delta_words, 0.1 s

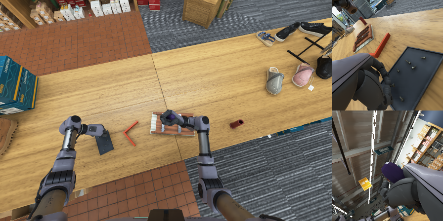R -34 580 156, -83 -19 -53, -39 -48 79, 0, tips 35 64 103, 21 39 66, 5 38 66, -11 34 62, -26 31 59. L -449 871 150, 0 100 0, -100 0 -5, 0, tips 15 -40 108, 21 -51 109, 5 -44 68, -11 -40 60, -27 -38 55. Base. Head 0 69. Camera 1645, 0 93 36, 100 0 0

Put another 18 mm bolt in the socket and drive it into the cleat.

R right 0 tipaway 0t500501499i499506493m502509491r501508492l500509487 L right 0t501496498i500504497m500500499r500499499l500500499 B500500500
